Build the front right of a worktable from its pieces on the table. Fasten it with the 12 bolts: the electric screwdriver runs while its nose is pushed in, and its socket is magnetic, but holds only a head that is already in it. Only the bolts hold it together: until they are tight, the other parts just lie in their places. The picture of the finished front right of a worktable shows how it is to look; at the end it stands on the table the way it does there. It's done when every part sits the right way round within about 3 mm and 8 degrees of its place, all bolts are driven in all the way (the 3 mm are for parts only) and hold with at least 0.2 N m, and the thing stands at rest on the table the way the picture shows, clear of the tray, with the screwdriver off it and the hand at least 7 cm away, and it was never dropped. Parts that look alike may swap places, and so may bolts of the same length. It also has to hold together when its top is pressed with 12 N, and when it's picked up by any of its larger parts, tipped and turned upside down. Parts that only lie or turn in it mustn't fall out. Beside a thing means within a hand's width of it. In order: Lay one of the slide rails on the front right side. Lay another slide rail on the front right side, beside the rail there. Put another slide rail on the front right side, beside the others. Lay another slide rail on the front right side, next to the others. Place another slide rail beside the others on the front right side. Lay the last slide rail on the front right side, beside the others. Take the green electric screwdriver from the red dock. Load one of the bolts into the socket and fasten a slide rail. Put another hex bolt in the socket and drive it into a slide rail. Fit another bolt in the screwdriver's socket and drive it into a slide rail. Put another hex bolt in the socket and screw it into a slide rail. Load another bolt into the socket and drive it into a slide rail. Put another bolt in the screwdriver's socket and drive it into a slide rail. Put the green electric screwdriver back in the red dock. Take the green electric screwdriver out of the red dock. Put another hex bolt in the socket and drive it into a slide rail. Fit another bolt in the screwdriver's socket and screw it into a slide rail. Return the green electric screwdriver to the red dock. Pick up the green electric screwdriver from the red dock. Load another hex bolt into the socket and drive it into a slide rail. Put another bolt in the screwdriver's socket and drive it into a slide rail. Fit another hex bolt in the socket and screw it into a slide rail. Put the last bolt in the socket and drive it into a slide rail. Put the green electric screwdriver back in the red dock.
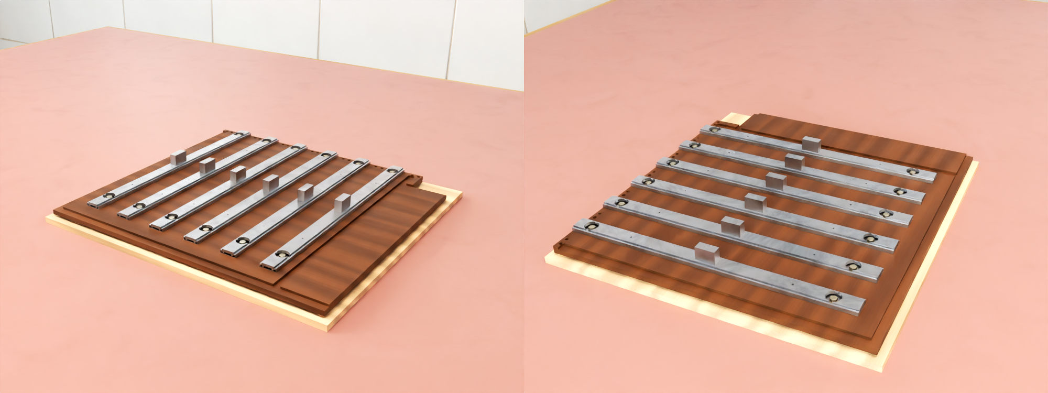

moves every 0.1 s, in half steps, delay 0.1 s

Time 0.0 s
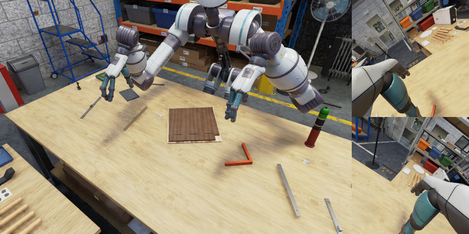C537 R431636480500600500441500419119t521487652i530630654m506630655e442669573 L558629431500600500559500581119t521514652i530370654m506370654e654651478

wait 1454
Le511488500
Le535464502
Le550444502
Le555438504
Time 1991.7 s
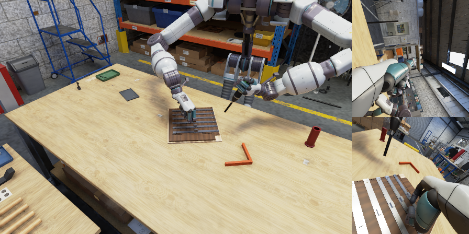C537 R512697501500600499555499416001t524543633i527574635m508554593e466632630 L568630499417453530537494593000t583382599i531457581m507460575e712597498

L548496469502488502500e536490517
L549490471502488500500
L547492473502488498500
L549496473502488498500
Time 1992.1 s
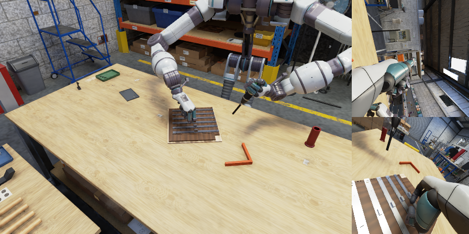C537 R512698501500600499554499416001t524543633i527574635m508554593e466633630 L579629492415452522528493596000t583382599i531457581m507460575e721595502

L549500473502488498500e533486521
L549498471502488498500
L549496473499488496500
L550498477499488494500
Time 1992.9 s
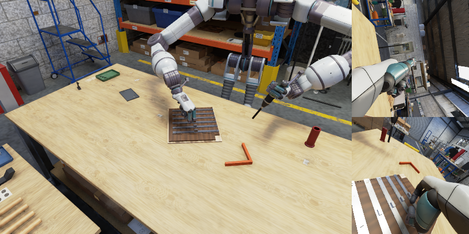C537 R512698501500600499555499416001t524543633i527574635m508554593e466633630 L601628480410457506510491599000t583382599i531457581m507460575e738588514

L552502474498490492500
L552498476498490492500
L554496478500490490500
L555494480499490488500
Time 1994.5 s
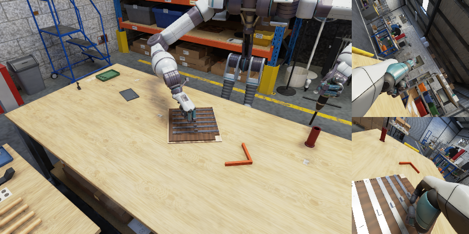C537 R512698501500600500554499416001t524543633i527574635m508554593e466633630 L647626461402488481481500598000t583382599i531457581m507460575e768573551

Re502490498 L528482490498496490500
L514504497
L502492500500498498500
hold
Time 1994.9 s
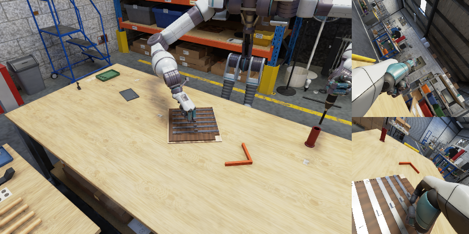C537 R512697500500600499554499416001t524543633i527574635m508554593e466632630 L653623459403492479479502598000t583382599i531457581m507460575e770571557

L498500500
hold
hold
hold
hold
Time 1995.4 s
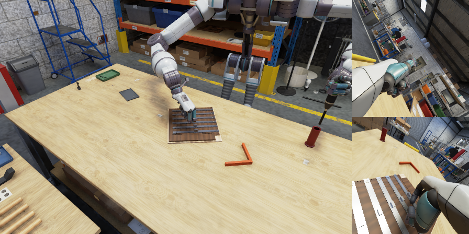C537 R512698501500600499555499416001t524543633i527574635m508554593e466632630 L652624459403492479478502598000t583382599i531457581m507460575e770571557

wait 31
L500502500
L500514498
L497528497
L495540497502500500500
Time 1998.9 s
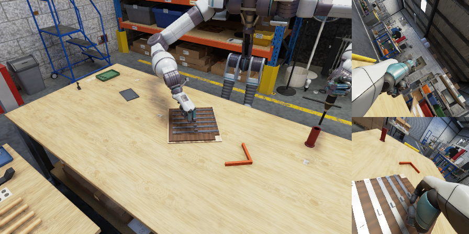C537 R512698501500600499555499416001t524543633i527574635m508554593e466632630 L652625459403493479478502598000t583382599i531457581m507460575e770571556

L497548497
L500552500
L500554502
L500554502
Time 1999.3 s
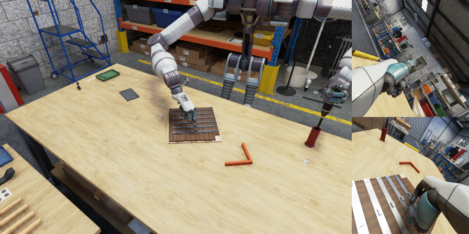C537 R512698501500600499555499416001t524543633i527574635m508554593e466632630 L652635459403492479478501598000t583382599i531457581m507460575e767573549

L500554500
L500544500
L498532500
L498514502
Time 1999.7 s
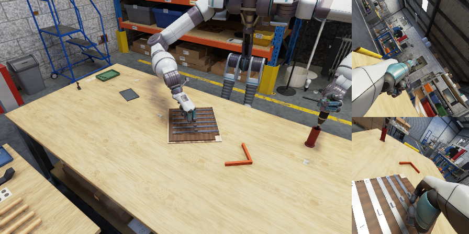C537 R512698501500600499555499416001t524543633i527574635m508554593e466632630 L652647459403492479478502598000t583382599i531457581m507460575e763577542

hold
hold
hold
hold
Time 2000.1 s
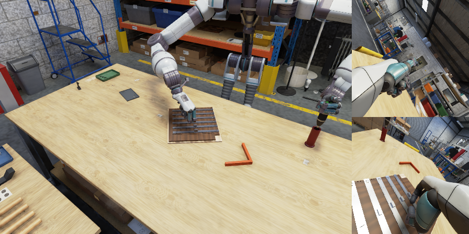C537 R512698501500600499555499416001t524543633i527574635m508554593e466632630 L652648459403492479478502598000t583382599i531457581m507460575e762578541

hold
L500502500
L500508502
L500512502
L500510500
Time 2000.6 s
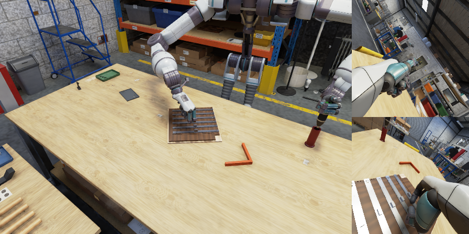C537 R512698501500600499555499416001t524543633i527574635m508554593e466632630 L652649459403492479478501598000t583382599i531457581m507460575e762578540

L498510498
L498512500
L500512502
L502512502
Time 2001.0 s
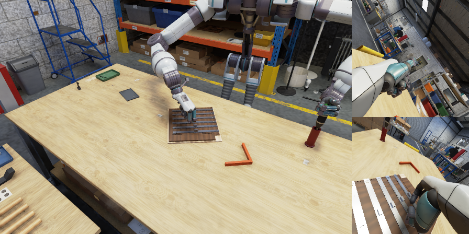C537 R512698501500600499555499416001t524543633i527574635m508554593e466632630 L652652459403492479478501598000t583382599i531457581m507460575e761579538

L500510502
L500510500
L500510500
L498510502
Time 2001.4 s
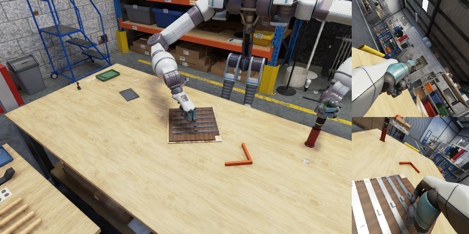C537 R512698501500600499555499416001t524543633i527574635m508554593e466632630 L652655459403492479478502598000t583382599i531457581m507460575e760580537

L498510502
L498510500
L500508500
L500498500
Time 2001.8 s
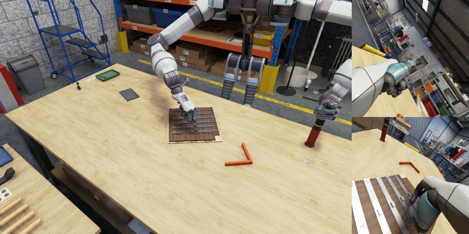C537 R512698501500600499555499416001t524543633i527574635m508554593e466632630 L652657459403492478478501598000t583382599i531457581m507460575e759581536

Lm500497496
hold
Li500498496
hold
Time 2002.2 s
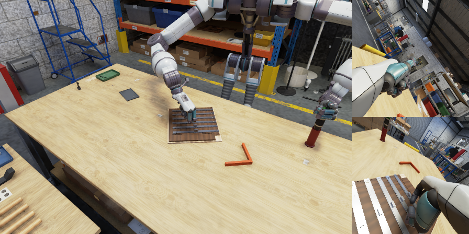C537 R512698501500600499555499416001t524543633i527574635m508554593e466633630 L652657459403492478478501598000t583382599i531457581m507460575e759581536

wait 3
L500500500500500500500i500498499m501497500
Li500489521m500490525
Li501463543m500465552
Li502447542m500440556
